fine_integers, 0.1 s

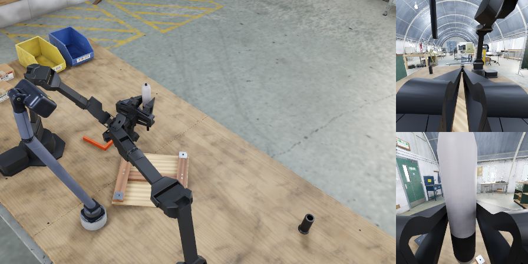R 309 17 446, 97 23 6, 23 -97 1, 32. L 259 58 235, -9 -99 12, -99 8 -8, 2. Camera -453 -778 1339, 59 43 -69, 66 -74 10
30887,1694,44642,-20405,-2468,-21618,3179,25884,5831,23542,10201,-12117,12636,178

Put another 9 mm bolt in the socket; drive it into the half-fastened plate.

29476,3749,44648,-20850,-2483,-21160,2142,27796,6639,23537,11429,-10741,13063,0
